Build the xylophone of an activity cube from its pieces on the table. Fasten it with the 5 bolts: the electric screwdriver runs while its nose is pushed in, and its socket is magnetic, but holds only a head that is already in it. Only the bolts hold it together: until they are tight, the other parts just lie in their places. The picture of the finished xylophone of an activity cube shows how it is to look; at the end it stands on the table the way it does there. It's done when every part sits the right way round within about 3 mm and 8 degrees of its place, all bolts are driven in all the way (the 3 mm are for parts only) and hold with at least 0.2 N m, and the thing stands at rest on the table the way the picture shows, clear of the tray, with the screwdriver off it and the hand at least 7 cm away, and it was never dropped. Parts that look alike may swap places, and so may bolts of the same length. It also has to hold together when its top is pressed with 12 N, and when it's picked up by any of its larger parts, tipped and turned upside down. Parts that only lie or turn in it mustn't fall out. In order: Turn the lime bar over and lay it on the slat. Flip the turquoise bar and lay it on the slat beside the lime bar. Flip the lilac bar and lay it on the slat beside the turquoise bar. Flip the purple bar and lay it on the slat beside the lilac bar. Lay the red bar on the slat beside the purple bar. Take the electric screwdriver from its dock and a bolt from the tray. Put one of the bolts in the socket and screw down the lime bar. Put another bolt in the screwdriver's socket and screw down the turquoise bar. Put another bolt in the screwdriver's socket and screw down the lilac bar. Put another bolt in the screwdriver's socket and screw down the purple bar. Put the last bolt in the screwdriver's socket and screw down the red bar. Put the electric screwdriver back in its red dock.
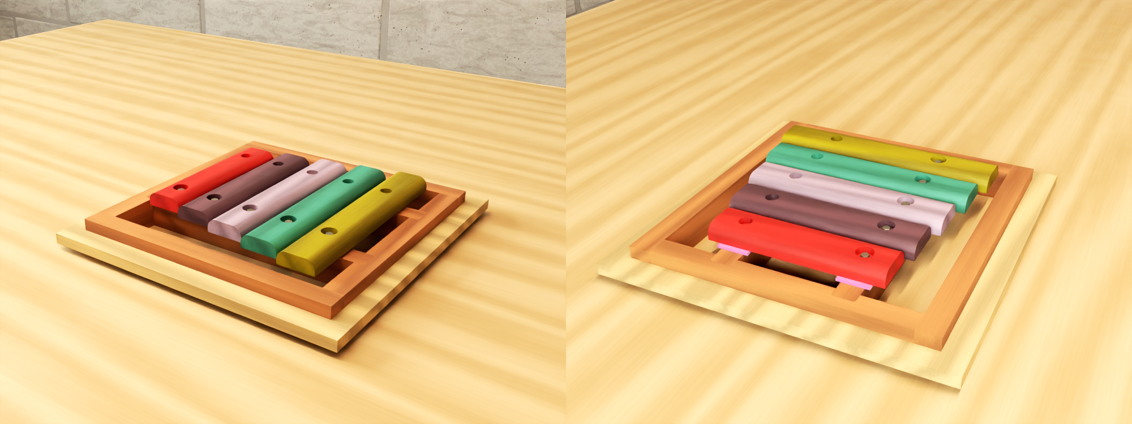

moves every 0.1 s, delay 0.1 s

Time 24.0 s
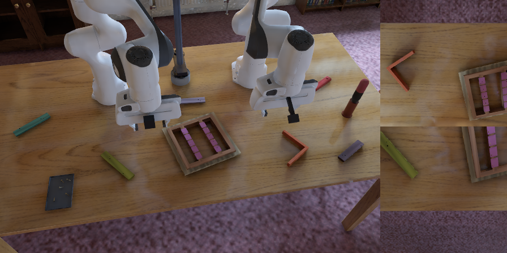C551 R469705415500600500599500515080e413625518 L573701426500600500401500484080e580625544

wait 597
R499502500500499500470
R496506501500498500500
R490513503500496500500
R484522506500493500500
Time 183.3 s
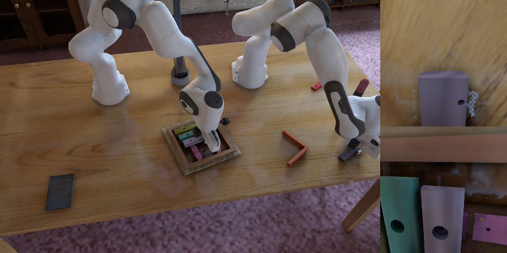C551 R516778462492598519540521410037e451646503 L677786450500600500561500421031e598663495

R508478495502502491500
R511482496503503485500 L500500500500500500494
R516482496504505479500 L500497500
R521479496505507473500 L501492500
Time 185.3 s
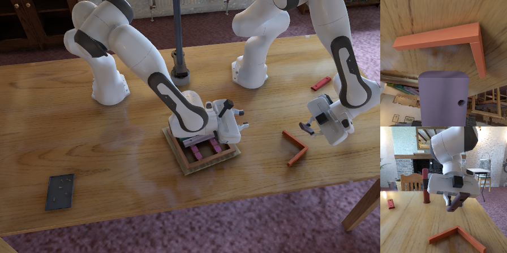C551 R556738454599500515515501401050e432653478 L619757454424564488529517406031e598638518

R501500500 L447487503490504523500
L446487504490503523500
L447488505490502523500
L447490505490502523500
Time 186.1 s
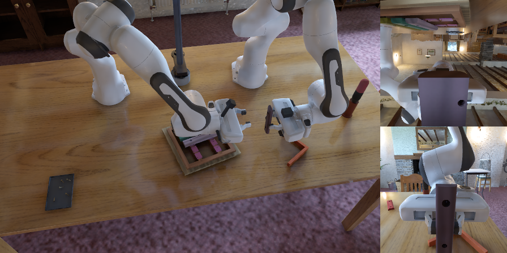C551 R558738454599500515515501401050e433654478 L577748457401506484516502401031e597641514

L477495497
L483496497
L491498498500500500500
hold
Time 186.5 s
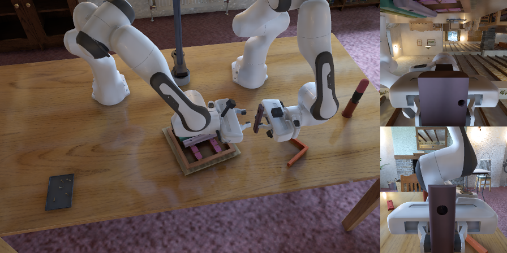C551 R557738454599500515515501401050e433654478 L567746456401500484516500401031e595641514

hold
hold
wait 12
R502500501
R507500502
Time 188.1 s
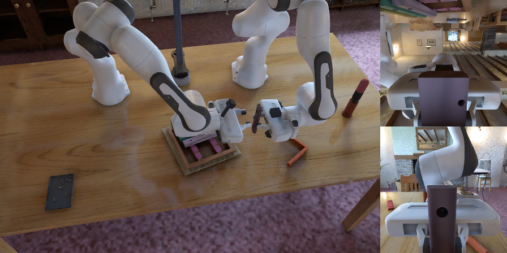C551 R558738454599500515515501401050e433654478 L566746456401500485515500401031e595641514

R511501503
R514501503
R515501502
R515500503
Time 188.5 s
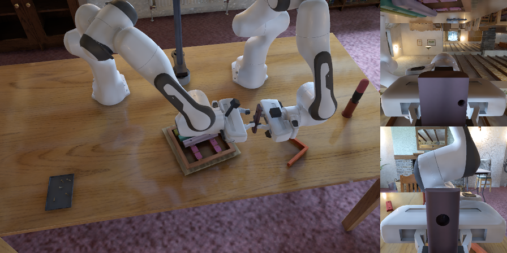C551 R562738455599500515515501401050e435655478 L566746456401500485515500401031e595641514

R512500502
R509499501
R506499501
hold
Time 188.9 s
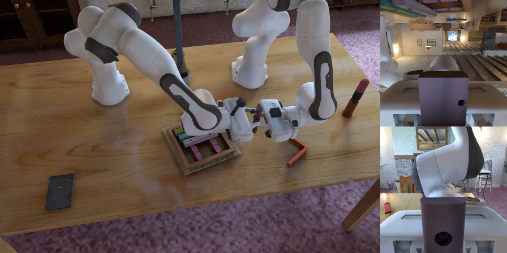C551 R567738456599500516516501401050e438658478 L566746456401500485515500401031e595641514

hold
R500500500500500501478
hold
R500500500
hold
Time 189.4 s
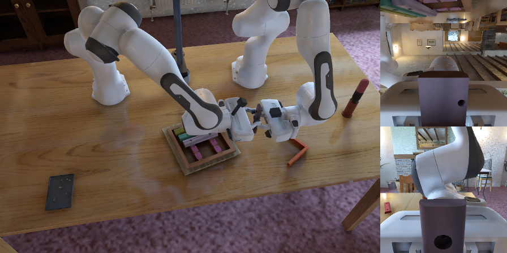C551 R568738456599501516516501401032e438658478 L566746456401500484516500401031e595641514

R500501500500500500494
hold
hold
hold
hold
L499499500
hold
R500500500
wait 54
L500500500500500500519
hold
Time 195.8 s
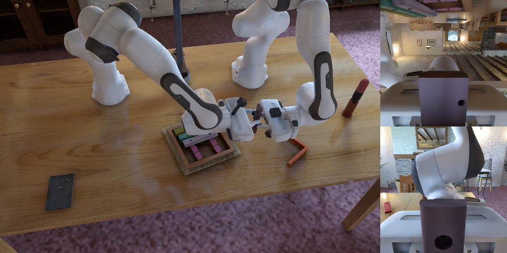C551 R567738456599501516516501401031e438658478 L566746456401500484516500401031e595641514

hold
hold
hold
hold
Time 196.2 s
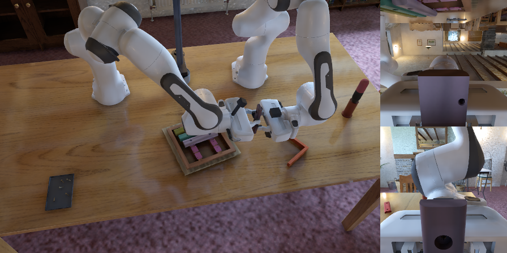C551 R568738456599501516516501401031e438658478 L566746456401500485515500401050e595641514

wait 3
L504499501
L509499502
R498500499 L520499503
R496500499 L531499505
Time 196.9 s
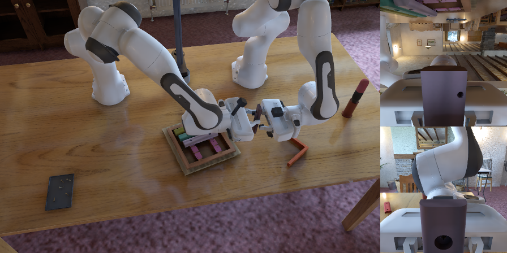C551 R568738456599501516516501401031e438658478 L568746456401500484516500401050e595641514

R491500498 L540497509501500498500
R483501497499500501500 L543495514502500496500
R479503497498499505500 L542491519504500493500
R480506499498497511500 L542488524506500489500
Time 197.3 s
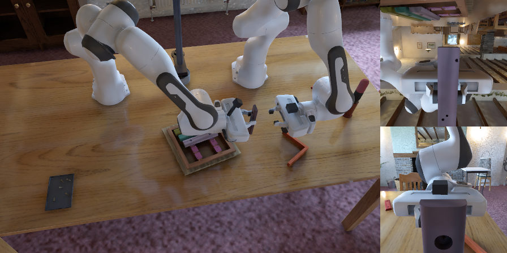C551 R561739455599504515515500401031e435654479 L587744462401506484516503401050e601639518

R479511500497495519500 L542486527507500486500
R474518500495494526500 L543485529507499485500
R471522499493493531500 L543484530507499485500
R470523500493492534500 L544484531508499485500
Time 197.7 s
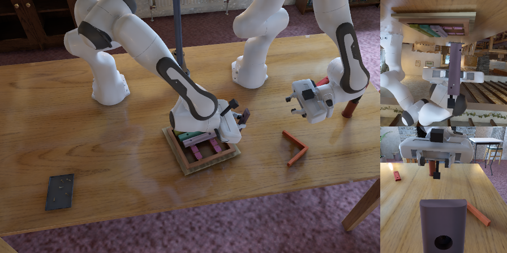C551 R552745455592532522523501403031e434649484 L603738472404525484519508402050e601633529

R469523499492492536500 L543485531508499485500
R469523499492493536500 L543486532507499485500
R469523499491493535500 L542486533507499485500
R468524499492492535500 L543486534507498484500
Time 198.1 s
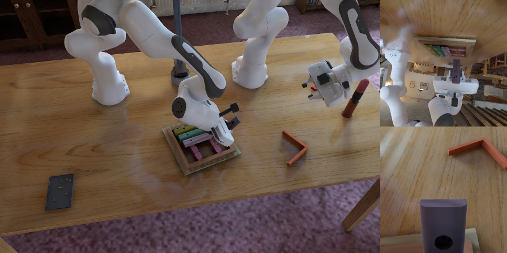C551 R539755454562574526532507406031e437643493 L621732486412546486523514404050e599627544

R468524499493492535500 L542486536507498484500
R468525499493492535500 L541486538507498484500
R471523499493492531500 L539488539507497485500
R476520498494493526500 L538490540507496484500
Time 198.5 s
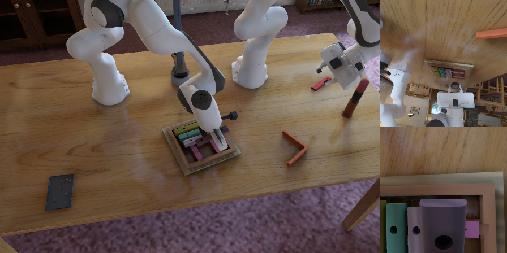C551 R526765454517596524538516409031e444643500 L639726501425565488531518407050e596624558

R483518498496495519500 L536496542507497484500
R490519500498497512500 L535501543506497484500
R495518501499499506500 L530511544506496485500
R499513501 L526519545506496484500
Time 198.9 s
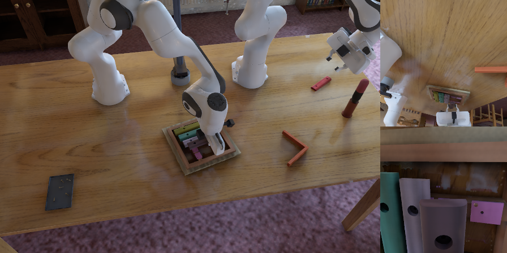C551 R519773454493598520539521410031e450647501 L654725519442581490540518410050e592623569

R500507500 L520529543506496484500
L516536539506496484500
L513543534505495484500
L512546530505495483500
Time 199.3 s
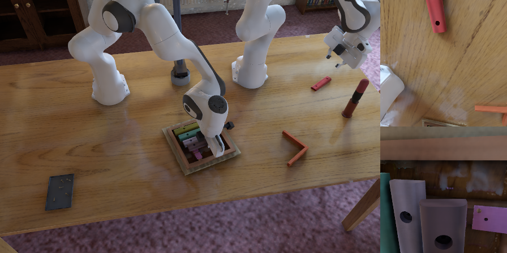C551 R519775454492598519539521410031e452649500 L663738536462592494550515415050e590623574

L511549528505495483500
L511551525504496483500
L510550523503496484500
L509546520503496485500
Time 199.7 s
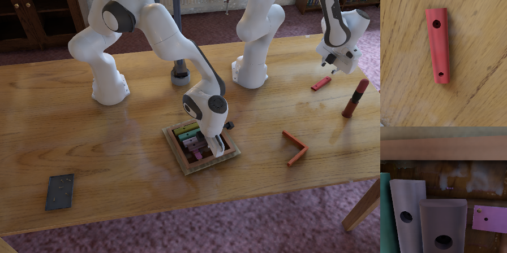C551 R519775454492598519539521410031e452649500 L668759547484599497558507419050e596623568

L507539517503496488500
L505533512503497491500
L503526506
L500520502
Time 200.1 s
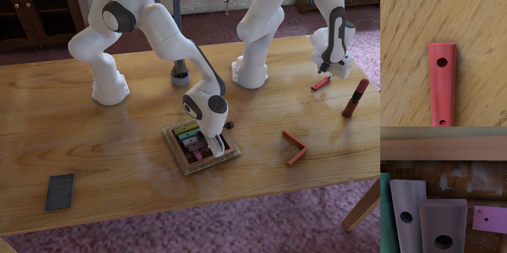C551 R519775454492598519539521410031e452649500 L671774554498600499563500422050e609628551

R501500500 L499513500501500499500
hold
R500500501
hold
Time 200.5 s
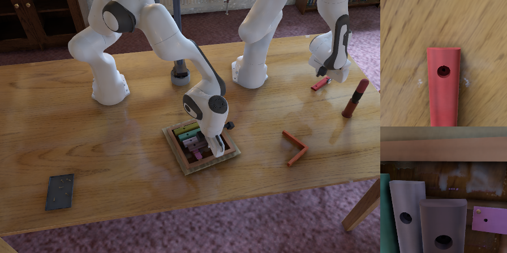C551 R519775454492598520539521410031e452649500 L670778554499600499563500422050e615632546

L500500500
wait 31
R500502500 L501503500
R500506500499500501500 L501509501
R500509500 L501513501
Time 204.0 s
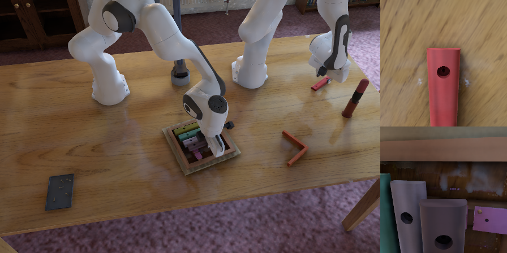C551 R519775454492598519539521410031e452649500 L671779554500600500563500422050e616632546

R501508500 L501513501
R501505500 L501510500
R501504501 L500509500
L500507500
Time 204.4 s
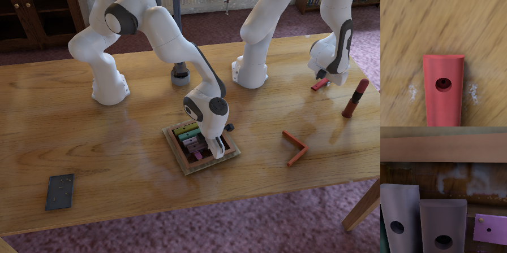C551 R519778454491598519539521410031e454651500 L671784554499600500563500422050e622636544

L499506500
R500501500499500500514 L500504500
R500501500499500500506
hold
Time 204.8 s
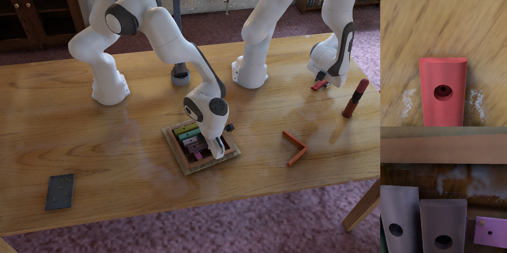C551 R520779454491598518539520410035e454651500 L671786554499600500563500422050e624638544

L500500500
hold
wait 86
L500500500500500500478
R500497499
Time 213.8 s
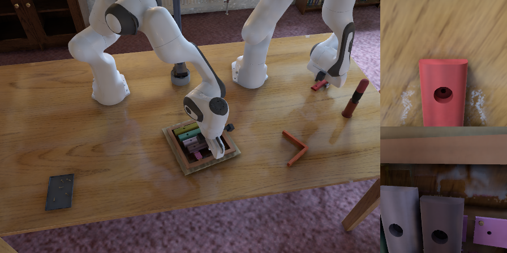C551 R520779454491598518539520410037e454651500 L671786554500600500563500422050e625638544

R501491498
R499483495500498500500
R495478493500495499475 L500500500500500500494
R484481491500490498500
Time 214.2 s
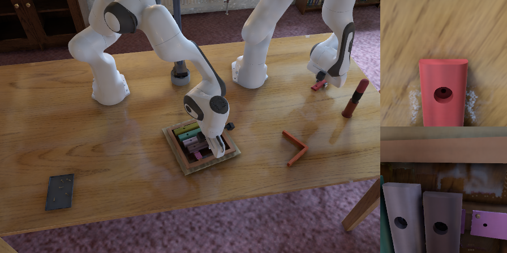C551 R520775453491598518540520411037e453649501 L671786554499600500563500422031e625638544

R471488491501483497500 L500499500
R459493487501477496500 L500495500
R453493483501473495500 L500488500
R449494483501471495500 L499479498
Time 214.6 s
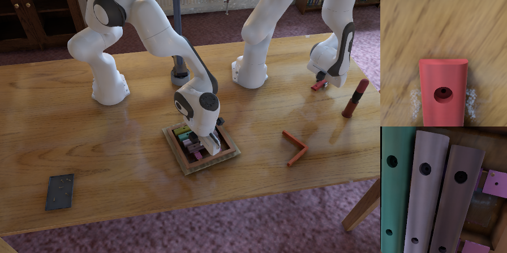C551 R508769449492598516561518423012e445643501 L671786554499600500563500422031e624637544

R448495483501471495500 L496472495500500501500
R448496483501471495500 L493470488499500502500
R449496482501471495500 L488471481498501503500
R448497482500471496500 L483470473497501504500
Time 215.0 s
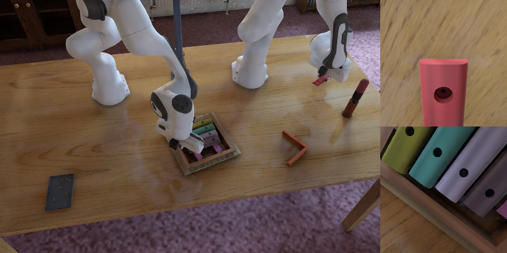C551 R484767441494599514591511461012e431636500 L669774551497600499563501422031e608628550

R446497483500471496500 L478467468496501506500
R446498483500471496500 L476465465495502506500
R446498483500471496500 L475464464496502505500
R446499483500471497500 L475465464496502505500
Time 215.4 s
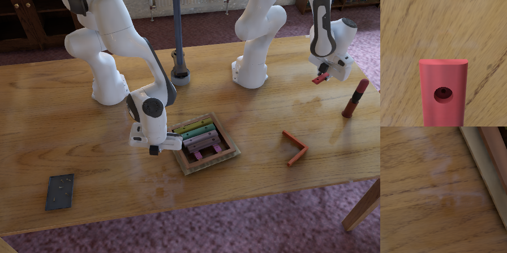C551 R464766435495599511600505499012e424633500 L661762539491599495562502421031e596623567

R446501481499471497500 L475466463497502505500
R447502481499471497500 L474469461497502505500
R447502482499471497500 L473471459497502505500
R448502483499471497500 L471475458497503504500
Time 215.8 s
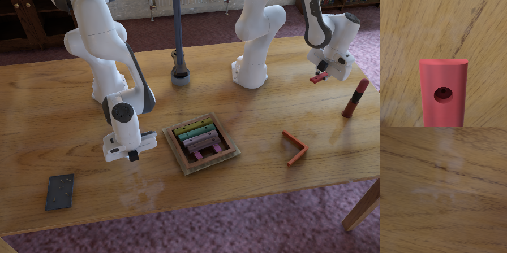C551 R441766427496600509591500542012e416632499 L650748524485599492560503420031e584624581

R448502484499471498500 L469479458498503504500
R448503484499470498500 L466485458498502503500
R448504483499470498500 L464490458498502503500
R448505482499471498500 L462497459498503503500
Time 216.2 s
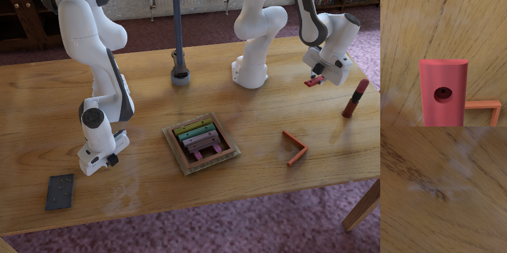C551 R419767420498600506564497577012e408632496 L637740506480598490557504418031e581625585

R448506483498471498500 L461504460499503503500
R448507483498471498500 L460510462499502502500
R448508484498471498500 L458514464500502501500
R450508483498472499500 L456517467500503501500
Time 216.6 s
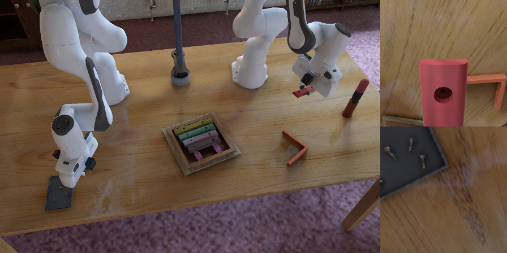C551 R397770413499600503524497597012e400635491 L620741490477597491554505416031e584623579

R454507484498475499500 L455518469500503501500
R466509488499481499500 L455518472500503501500
R476511492499487500500 L455518474501503500500
R489514496499493500500 L454518475501503500500
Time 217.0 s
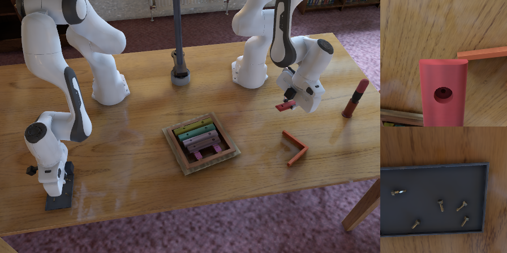C551 R379773406500600501488499599012e390640487 L602748477476597493551506414031e586622565

R496514498 L453518476501503500500
R501511500 L452518477502503499500
R500505499 L451518477502503499500
L449517478502503499500
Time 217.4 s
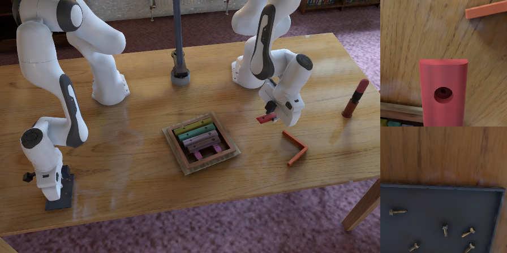C551 R376778405500600500481500598012e387643483 L582755468477597497548509413031e582623550

R500500500 L448516480503503498500
L448514480504503498500
L449513479504503498500
L450512480504503498500
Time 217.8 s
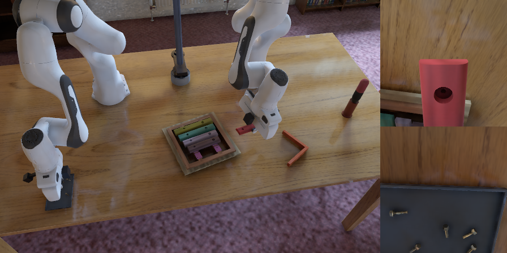C551 R376779405500600500481500598012e387644483 L561762459481598503545512411031e576627536

L449511481504503497500
L448510480504503497500
L447510480505503497500e469518479
L450509483505503497500e458519486
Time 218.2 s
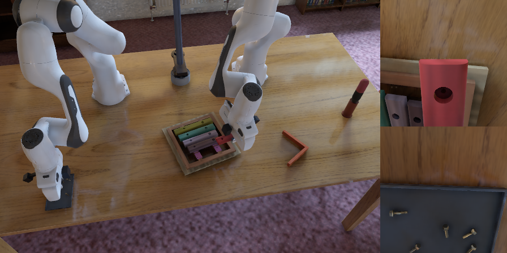C551 R376779405500600500481500598012e387644483 L540766451486598511542516411031e568633525

L454507486505503497500e454520493
L466508489503502498500e463518495
L478512493502502498500
R500500500 L489515497
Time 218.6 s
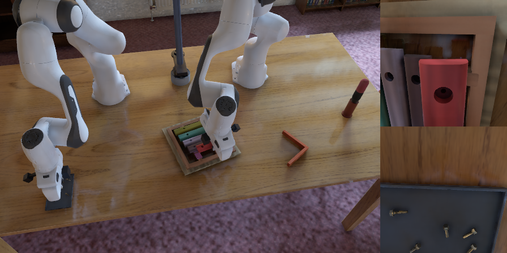C551 R376779405500600500481500598012e387644483 L522769445491598518540521411031e551641521

L495515500
L500510500
hold
hold
